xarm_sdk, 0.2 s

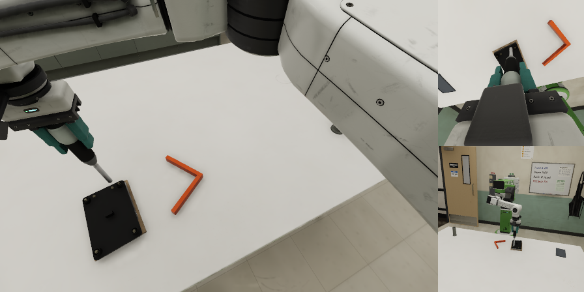R 857 323 208, 0 0 -100, -13 -99 0, 37. Base. Head -25 52. Camera 510 163 513, 56 -26 -79, -42 -91 0
arm.set_servo_cartesian([857.4, 322.9, 208.1, -179.9, -0.1, -7.5])
arm.set_gripper_position(337)
base.move(0.0, 0.0, 0.0)
head.move(-25.0, 52.0)

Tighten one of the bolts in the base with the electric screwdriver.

arm.set_servo_cartesian([857.4, 322.5, 209.3, -180.1, -0.1, -7.5])
arm.set_gripper_position(0)
base.move(0.0, 0.1, 0.0)
head.move(-24.9, 52.0)
